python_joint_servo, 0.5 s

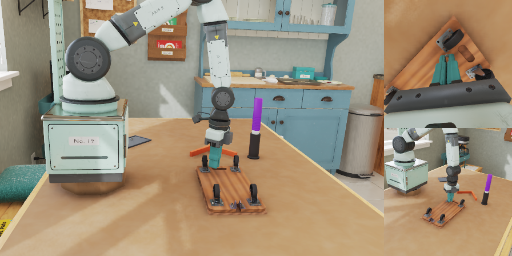R joints -7 50 -2 121 18 12 23, 380 19 49, -5 4 -100, 56 83 0, 6. Camera 144 -1026 453, 14 95 -26, 99 -14 4
arm.servo_j([-0.127, 0.875, -0.029, 2.105, 0.307, 0.215, 0.400])
arm.gripper.move(0.006)

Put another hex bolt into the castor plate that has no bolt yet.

arm.servo_j([-0.122, 0.913, -0.014, 2.105, 0.312, 0.176, 0.398])
arm.gripper.move(0.000)
